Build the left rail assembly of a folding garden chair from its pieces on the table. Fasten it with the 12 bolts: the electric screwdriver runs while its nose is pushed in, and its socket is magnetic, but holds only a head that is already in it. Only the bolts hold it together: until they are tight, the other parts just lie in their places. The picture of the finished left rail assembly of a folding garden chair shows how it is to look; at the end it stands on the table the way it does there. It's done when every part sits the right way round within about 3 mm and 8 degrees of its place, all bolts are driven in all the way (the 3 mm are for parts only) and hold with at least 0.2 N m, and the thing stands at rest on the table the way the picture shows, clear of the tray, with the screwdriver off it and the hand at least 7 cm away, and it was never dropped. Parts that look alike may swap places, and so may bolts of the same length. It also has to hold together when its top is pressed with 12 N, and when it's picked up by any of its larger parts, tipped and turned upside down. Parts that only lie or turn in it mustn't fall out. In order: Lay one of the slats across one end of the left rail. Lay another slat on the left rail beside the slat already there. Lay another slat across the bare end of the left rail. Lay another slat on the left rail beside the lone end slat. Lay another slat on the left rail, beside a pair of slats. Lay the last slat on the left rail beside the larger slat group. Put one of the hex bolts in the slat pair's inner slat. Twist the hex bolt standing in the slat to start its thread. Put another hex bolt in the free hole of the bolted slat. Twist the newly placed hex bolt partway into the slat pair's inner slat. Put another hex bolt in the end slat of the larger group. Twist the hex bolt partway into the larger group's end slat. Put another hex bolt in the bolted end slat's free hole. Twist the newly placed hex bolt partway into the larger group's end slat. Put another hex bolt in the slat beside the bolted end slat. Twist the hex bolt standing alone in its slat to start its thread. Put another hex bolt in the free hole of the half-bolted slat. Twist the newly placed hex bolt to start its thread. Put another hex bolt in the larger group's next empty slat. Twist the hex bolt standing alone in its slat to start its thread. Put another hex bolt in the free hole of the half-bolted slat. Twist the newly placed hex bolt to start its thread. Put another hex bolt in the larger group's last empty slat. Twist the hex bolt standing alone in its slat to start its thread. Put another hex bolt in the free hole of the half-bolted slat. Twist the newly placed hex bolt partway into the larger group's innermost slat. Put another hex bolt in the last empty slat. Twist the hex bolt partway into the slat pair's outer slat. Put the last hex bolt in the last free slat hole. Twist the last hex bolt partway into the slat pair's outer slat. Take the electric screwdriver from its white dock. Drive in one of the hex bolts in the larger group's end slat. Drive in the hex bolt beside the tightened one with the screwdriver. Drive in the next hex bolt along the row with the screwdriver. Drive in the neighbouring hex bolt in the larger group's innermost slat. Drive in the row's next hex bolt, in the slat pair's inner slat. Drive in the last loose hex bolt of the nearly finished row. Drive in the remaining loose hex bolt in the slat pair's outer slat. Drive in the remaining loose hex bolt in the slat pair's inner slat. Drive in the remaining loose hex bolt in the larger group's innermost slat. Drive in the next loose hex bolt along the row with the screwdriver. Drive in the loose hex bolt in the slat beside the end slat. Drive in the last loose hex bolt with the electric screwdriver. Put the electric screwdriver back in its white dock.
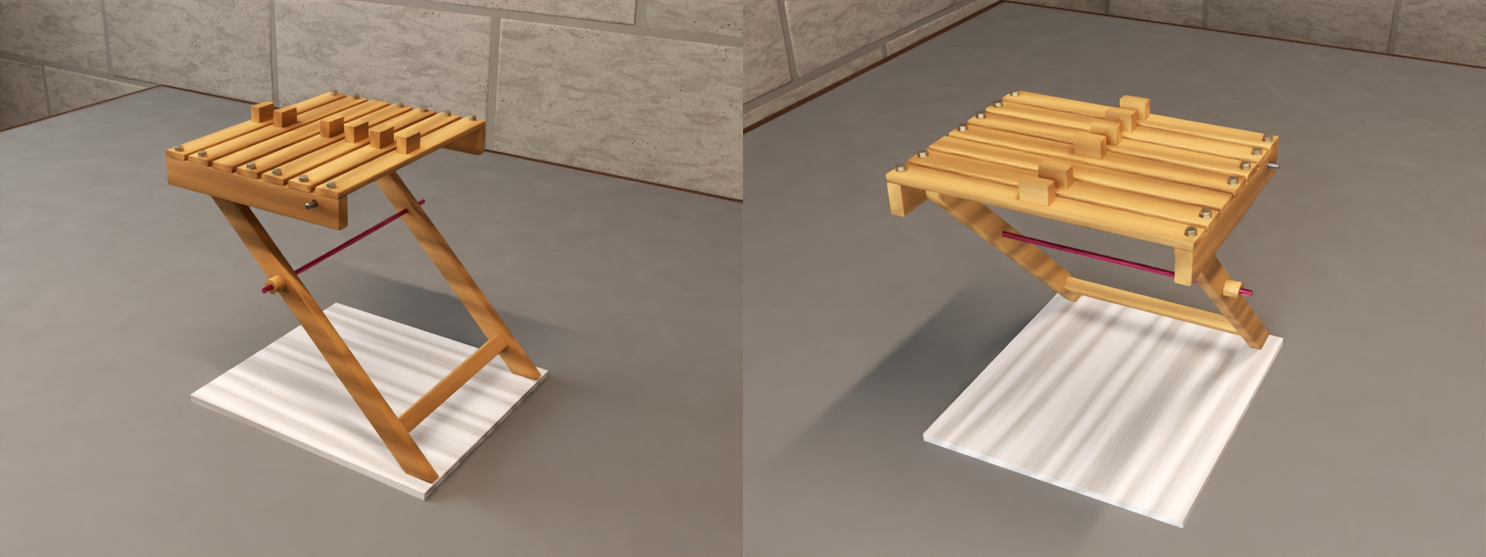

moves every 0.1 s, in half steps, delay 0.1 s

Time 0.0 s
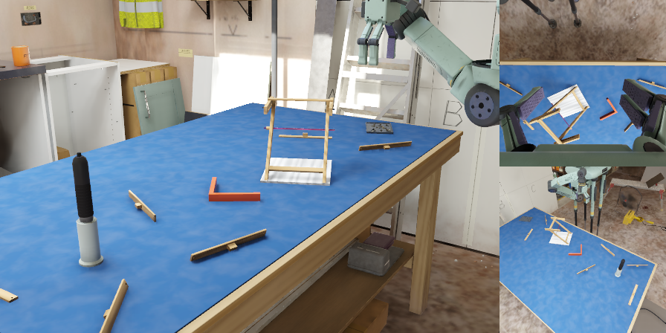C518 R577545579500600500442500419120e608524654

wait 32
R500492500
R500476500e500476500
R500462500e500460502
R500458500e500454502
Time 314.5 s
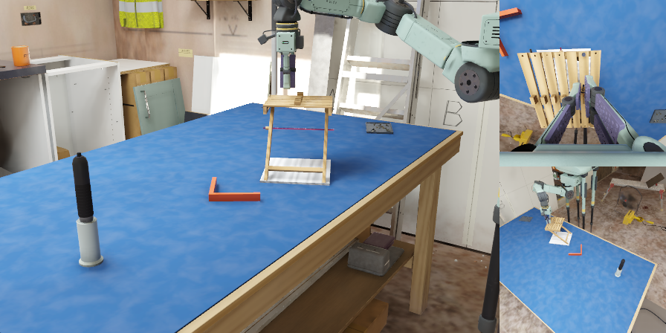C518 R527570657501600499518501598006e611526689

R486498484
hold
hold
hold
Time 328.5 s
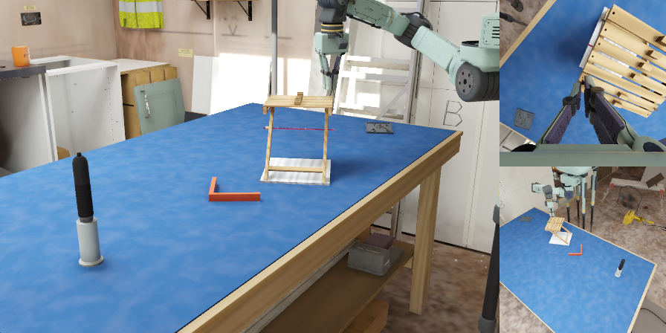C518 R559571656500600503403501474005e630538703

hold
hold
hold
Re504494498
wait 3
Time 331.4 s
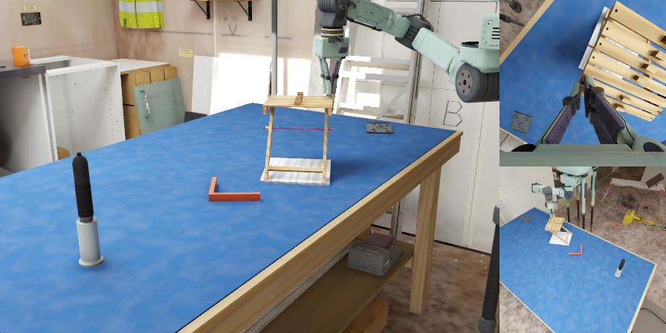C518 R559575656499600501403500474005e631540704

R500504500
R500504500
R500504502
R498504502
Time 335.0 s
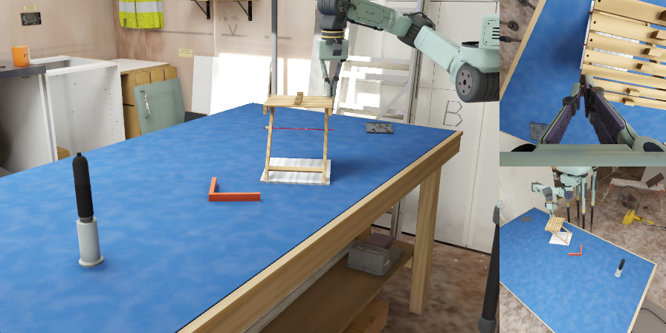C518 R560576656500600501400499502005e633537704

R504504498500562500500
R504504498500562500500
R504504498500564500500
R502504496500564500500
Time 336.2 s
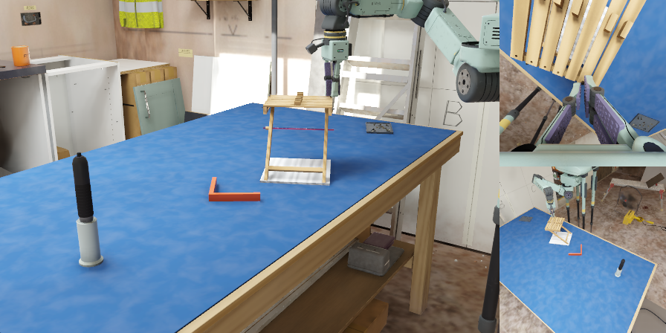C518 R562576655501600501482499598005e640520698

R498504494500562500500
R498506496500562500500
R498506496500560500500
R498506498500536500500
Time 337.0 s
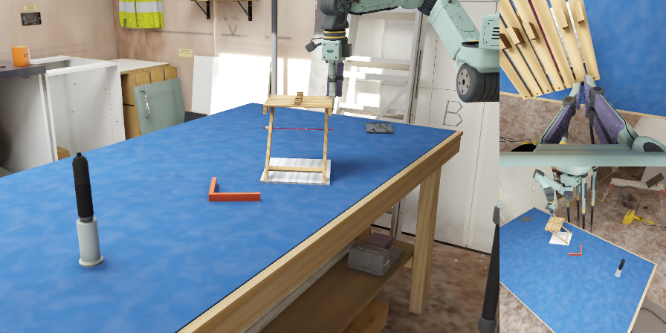C518 R562576653502600500542499591005e642512692

hold
hold
hold
R498506500500500500514
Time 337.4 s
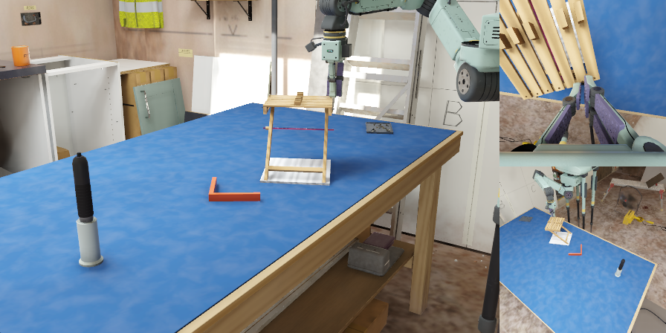C518 R562576653502600500542499591005e641513693

R498504500500500500506
hold
hold
R502500500500492500500
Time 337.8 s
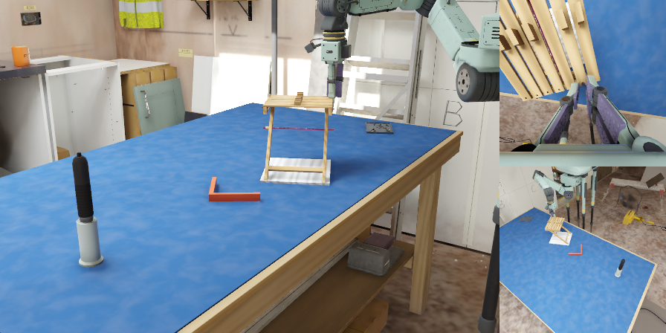C518 R561576653502600500542499591012e641513693

R502498502498478500500
R502498502498464500500
R500498504500450500500
R500500504500440500500
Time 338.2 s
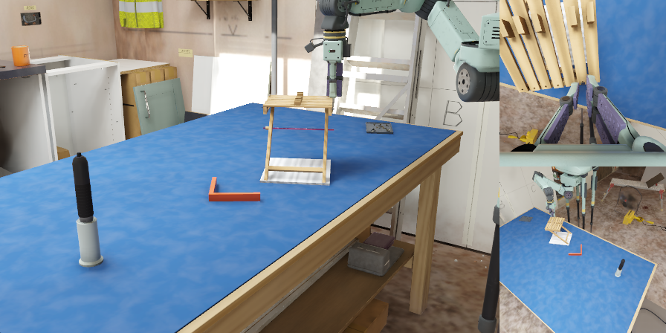C518 R562576654502600500524500597012e641515695

R498500504500438500500
R500502504500436500500
R500502504500436500500
R498500502500438500500
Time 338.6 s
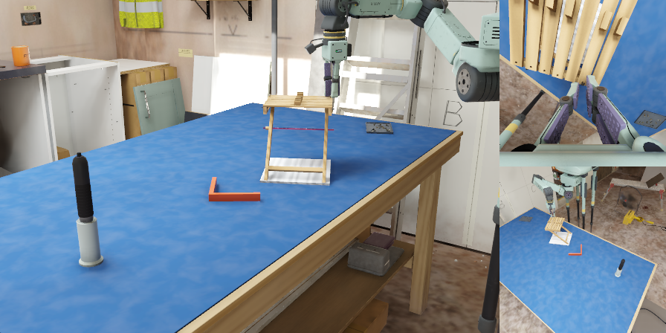C518 R561576655502600501473500596012e639523699

R498500504500438500500
R498500504500438500500
R498500502500436500500
R496500500500438500500
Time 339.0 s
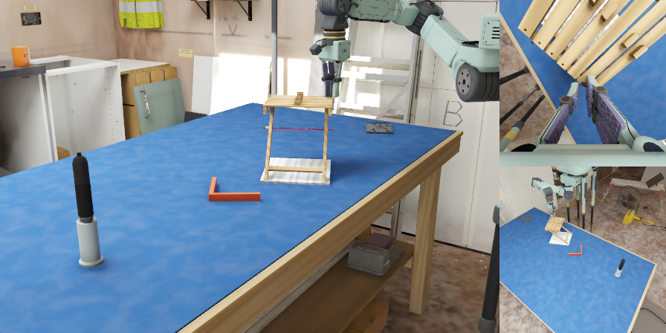C518 R561576655501600501433500574012e636529701

R496502502502436500500
R496500502502438500500
R498500502500438500500
R496500502500436500500
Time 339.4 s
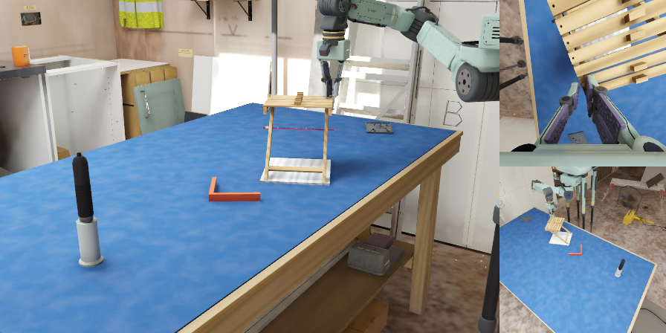C518 R560576656500600502409499542012e634533703

R496500500500438500500
R496500498500438500500
R498500500500436500500
R498502500500446500500
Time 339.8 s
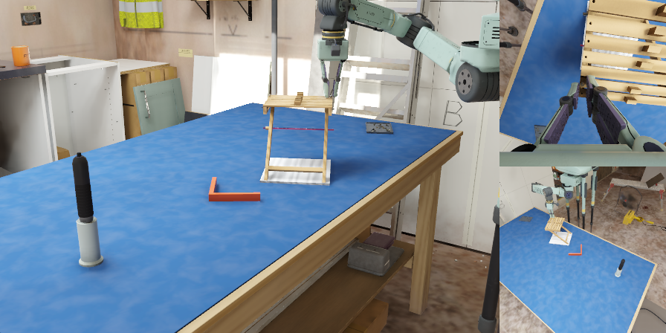C518 R560576656499600501400499497012e632539704

R498500500500464500500
R498500500500480500488
hold
hold
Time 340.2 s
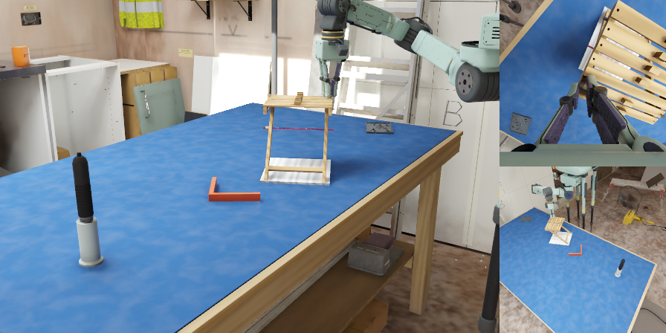C518 R559576656499600501404499473006e631542704

hold
hold
R500502500
R500504500
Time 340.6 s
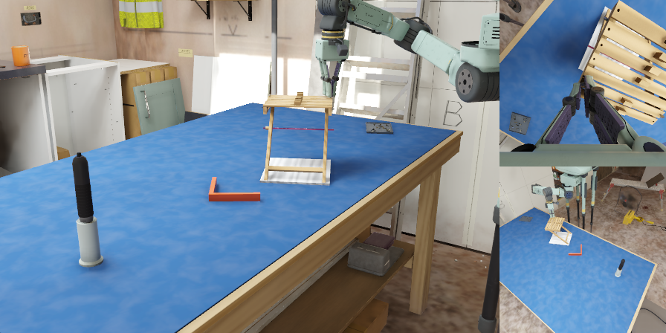C518 R559576656499600501404499473005e631542704

hold
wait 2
R500504500500518498500
R502504500500548498500
R504504500500570500500
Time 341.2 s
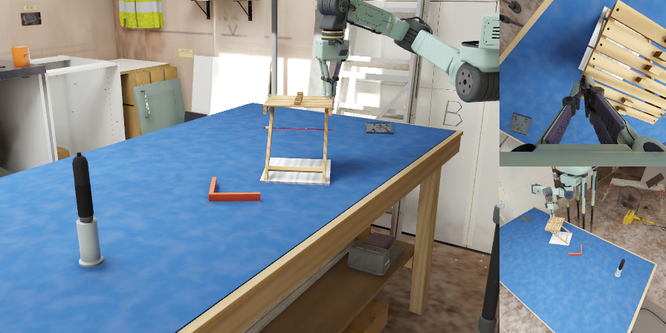C518 R559576656500600501402500483005e631540704

R504504498502576500500
R504504498502578500500
R504504498500578500500
R504504498498580500500
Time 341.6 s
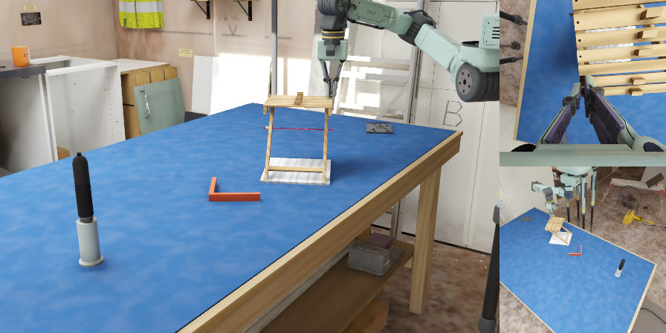C518 R560576656500600502407500536005e634534703

R502504496500580500500
R502504496500578500500
R502504496500578500500
R500504496500578500500
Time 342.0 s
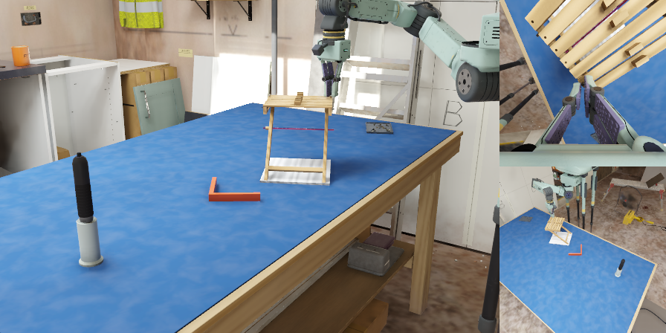C518 R561576655501600501441500581005e637527701

R500504496500580500500
R500504496500580500500
R500506496500578500500
R498506496500576500500
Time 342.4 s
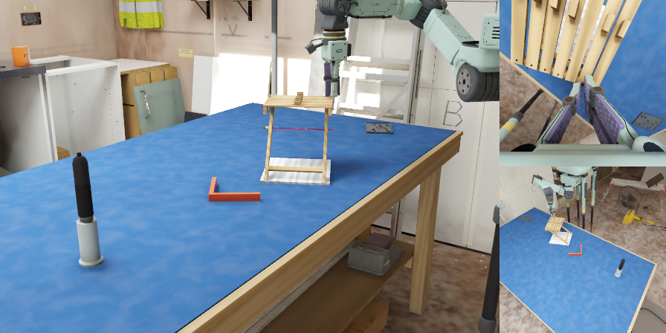C518 R561576654502600501494500600005e639519697

R498504496500580500500
R498504496500562500500
R498504498500530500500
hold
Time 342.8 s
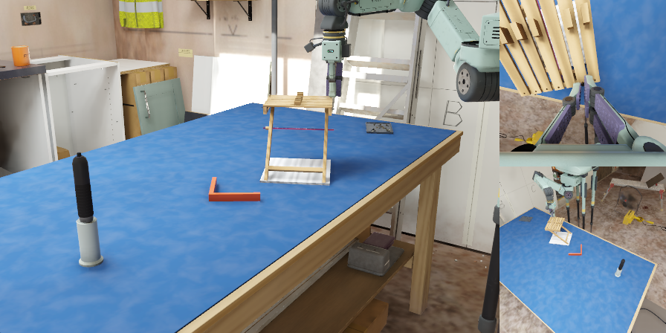C518 R561576654502600500540499591005e641514694

R498504500500502500500
hold
hold
Re502492496
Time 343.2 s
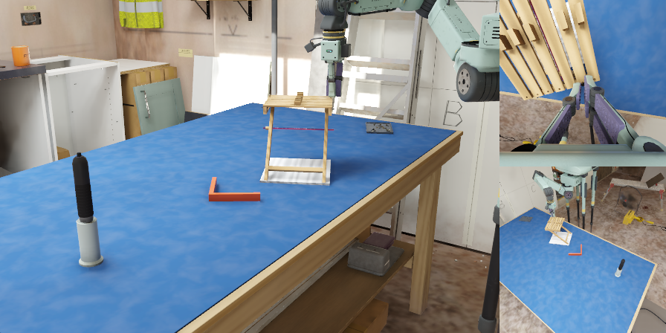C518 R561576654502600500542499591005e641514694

hold
hold
R498504500500500500514
R498504500500500500506
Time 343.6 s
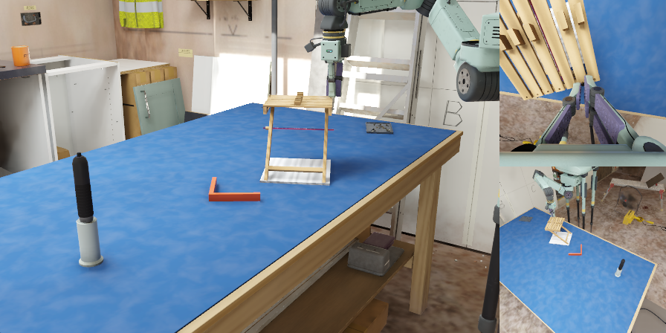C518 R561576654502600500542499591007e641512693

hold
hold
R502500500500494500500
R502498502500482500500
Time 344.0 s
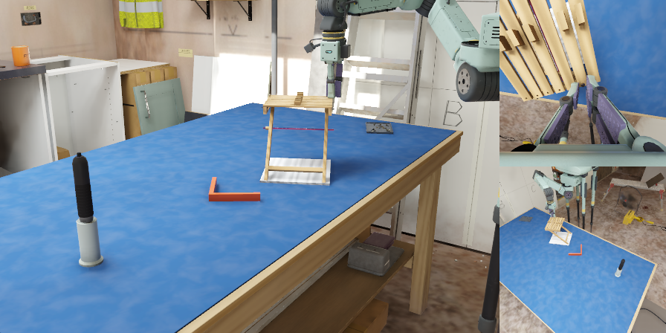C518 R561576654502600500541499591012e641513693

R500498502500464502500
R500498502500446502500
R500500502500434500500
R500500504502430500500
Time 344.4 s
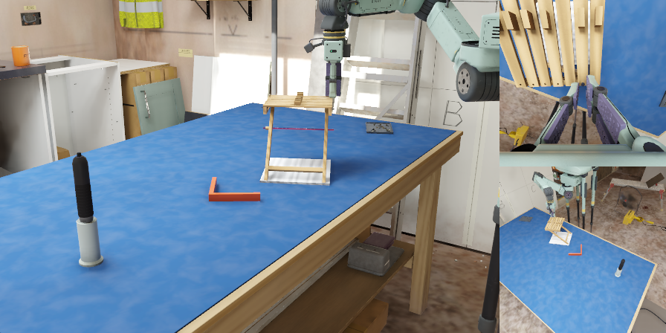C518 R561576654501600500512500599012e640516696

R500500504500428500500
R500500504500428500500
R498500504500430500500
R498500504500430500500
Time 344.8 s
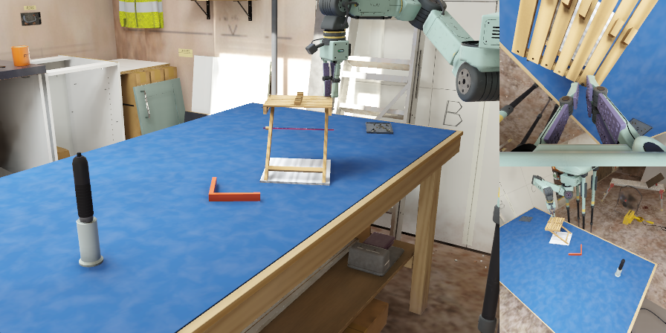C518 R561576655501600501461499592012e638523699

R498502502500432500500
R498500502502430500500
R498500502502430500500
R496500502500428500500
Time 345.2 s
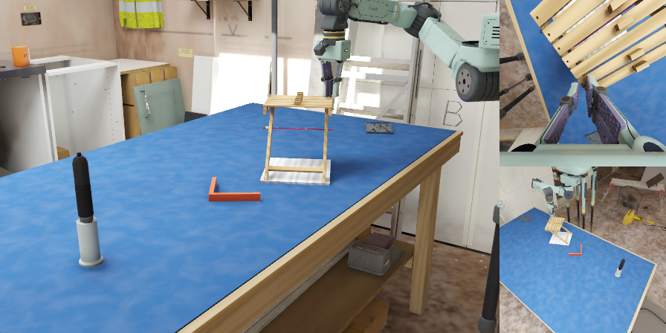C518 R560576655500600502417499556012e635531702

R496502502500430498500
R496502502500430500500
R498500500500428500500
R496500500500428500500
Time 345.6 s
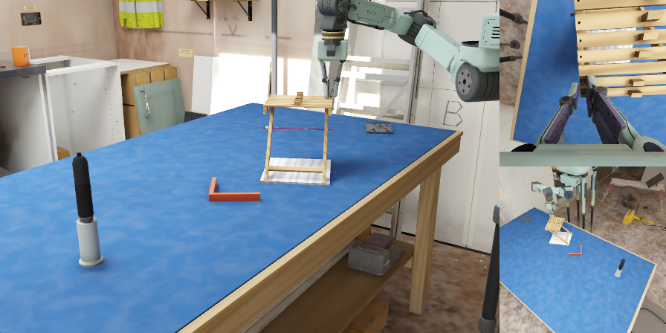C518 R560576656499600501400499507012e633538704

R496500500500438500500
R498500500500458500500
R500500500502480500488
R500500500500492500500
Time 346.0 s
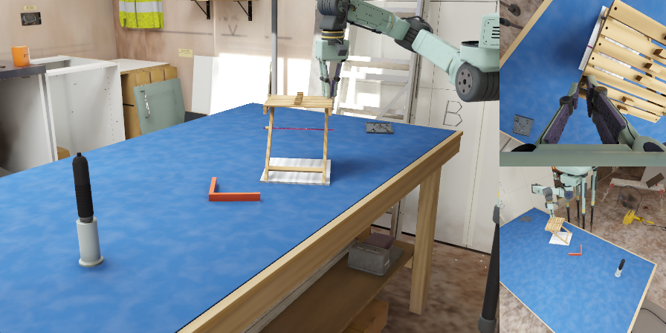C518 R559576656499600501403499475010e631541704

hold
hold
R500502500
hold
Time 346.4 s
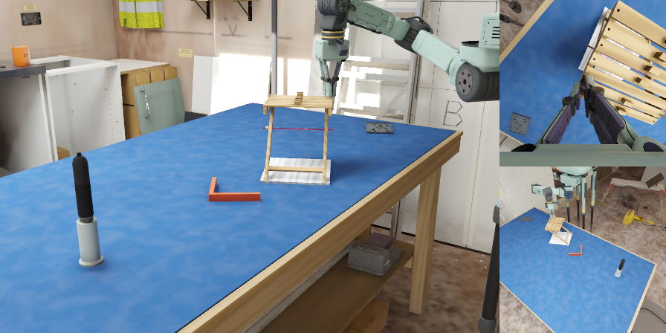C518 R559576656499600501403499474005e631541704

R500504500
hold
hold
hold
R500504500500514500500
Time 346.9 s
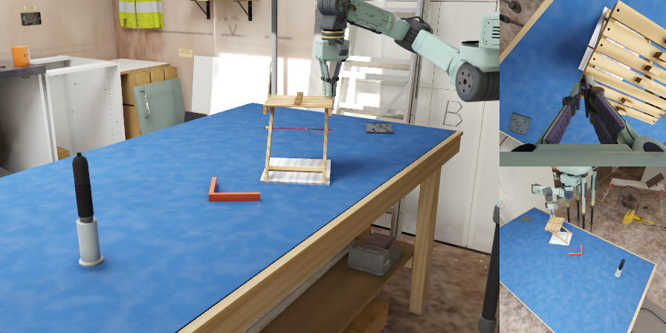C518 R559576656499600501403499474005e631541704

R502504500500544500500
R504504500502568500500
R504504500502578500500
R504504498500578498500
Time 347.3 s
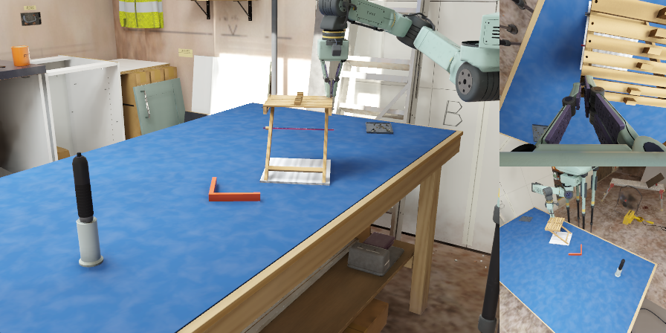C518 R560576656499600502401499515005e633537704

R504504498498578500500
R504504498500580500500
R502504498500580500500
R502504496500578498500
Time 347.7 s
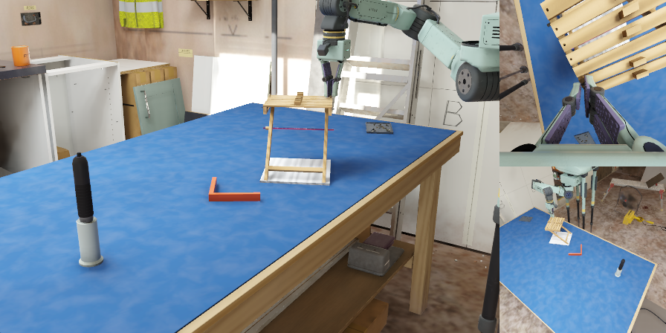C518 R561576655500600501424499565005e636530702

R502504496500580500500
R502504496500578500500
R500504496500580500500
R500504496500578500500
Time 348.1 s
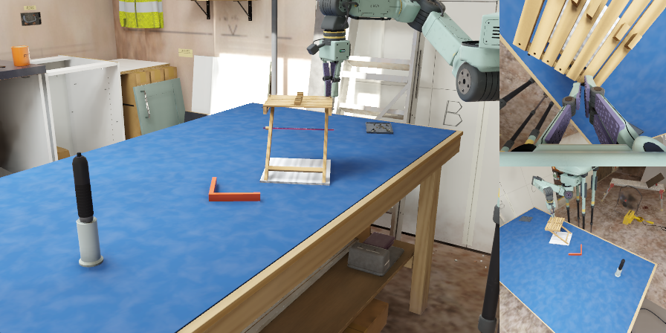C518 R561576655501600501472500596005e638523699

R500506496500578500500
R498504496500578500500
R498504496500580500500
R498504496500566500500
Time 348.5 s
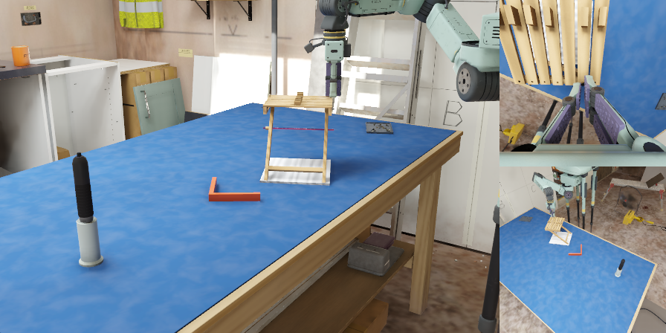C518 R561576654502600500527499596005e640515695

R498500498500536500500
R498498500
hold
hold
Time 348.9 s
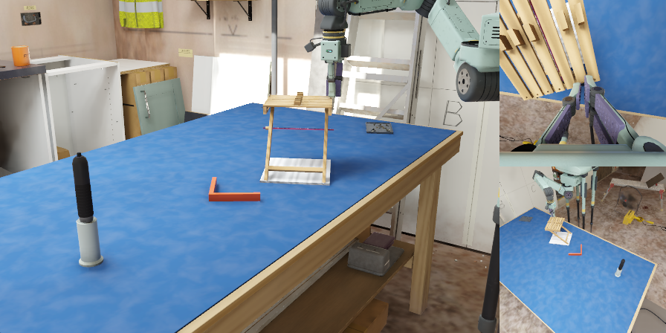C518 R561576654502600500542499591005e641513694

hold
hold
hold
hold
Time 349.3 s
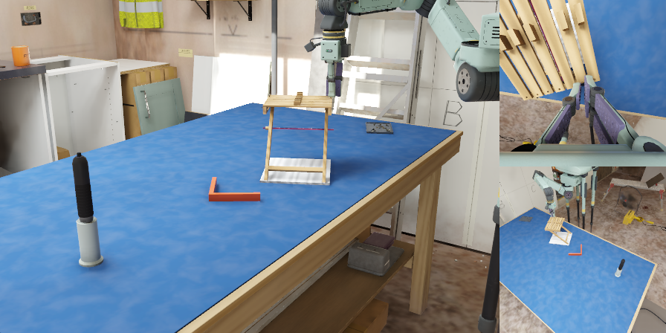C518 R561576654502600500542499591005e641513694

hold
R500500500
Re494512506
R498502500e492520512
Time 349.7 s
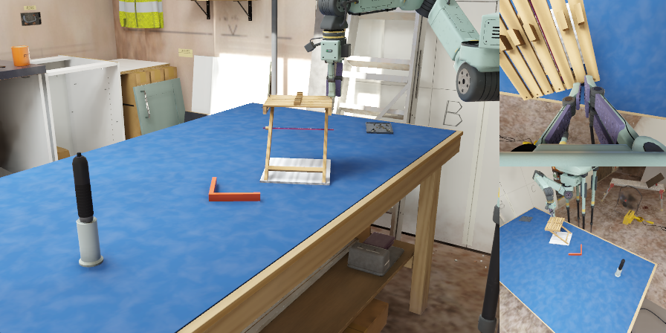C518 R561576654502600500542499591005e641513694

R498502500500500500514e492522512
R498502500500500500506
hold
hold
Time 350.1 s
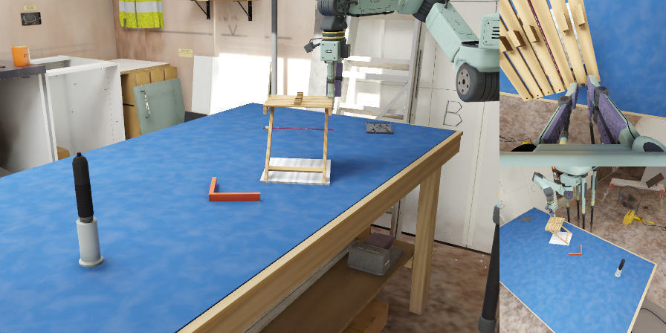C518 R561576654502600500542499591012e639517696

hold
hold
hold
hold
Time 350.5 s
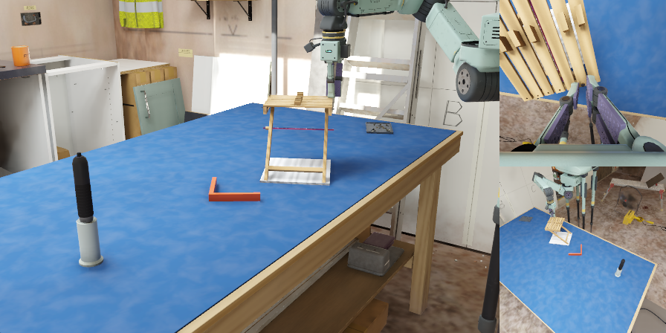C518 R561576654502600500542499591012e639517696

hold
hold
hold
hold
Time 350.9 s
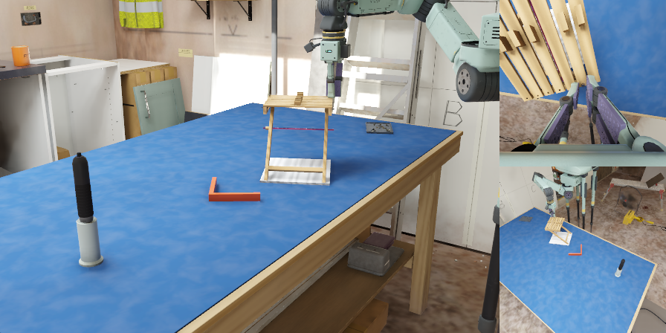C518 R561576654502600500542499591012e639517696

R500500500500500500488
hold
hold
hold
hold
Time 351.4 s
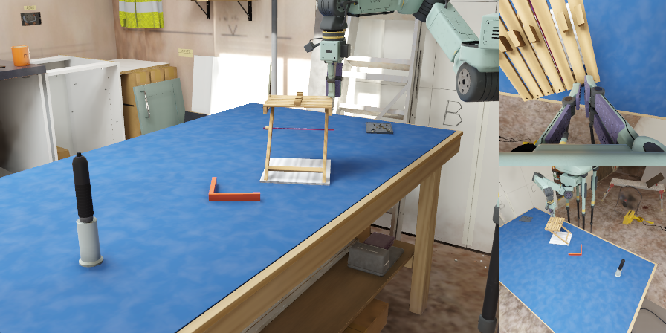C518 R561576654502600500542499591006e639517696

hold
hold
R500498500e498510506
R500496500e494516510
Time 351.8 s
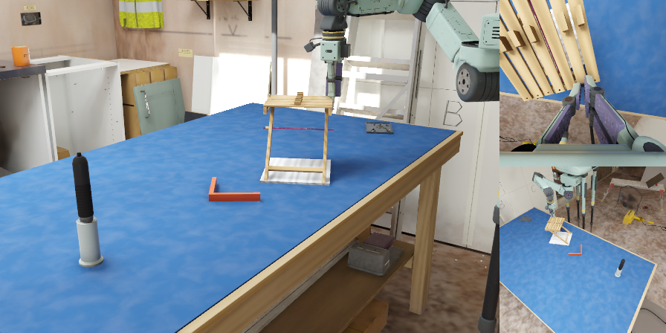C518 R561576654502600500542499591005e639517696

hold
hold
hold
hold
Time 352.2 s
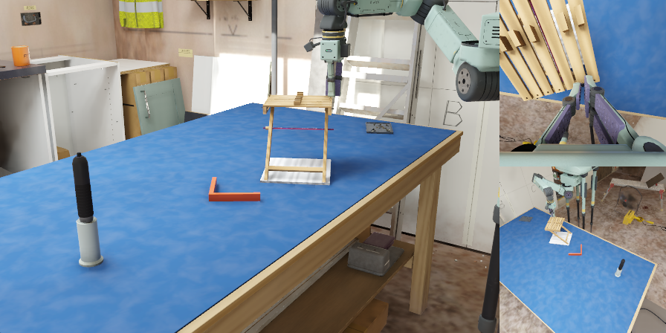C518 R561576654502600500542499591005e639519697

hold
hold
hold
hold
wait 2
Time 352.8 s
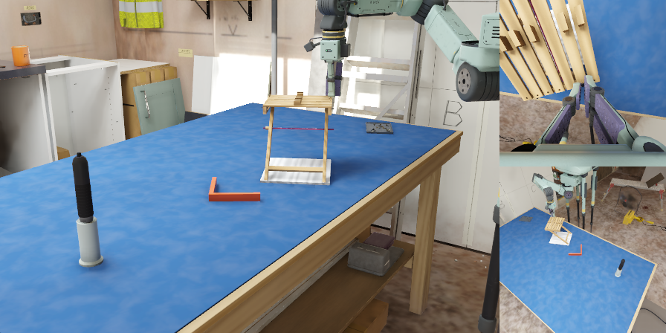C518 R561576654502600500542499591005e639519697

R500500500e496514506
R500502500e492524510
R500504502e492526512
R498502502500500500514
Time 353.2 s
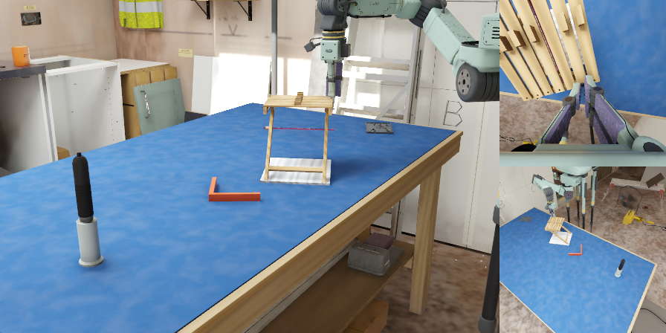C518 R561576654502600500542499591005e638521698

R498502500500500500506
hold
hold
hold
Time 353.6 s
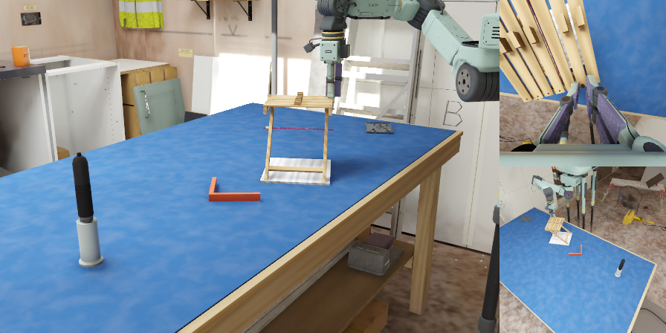C518 R560576654502600500542499591012e637523699

hold
hold
hold
hold
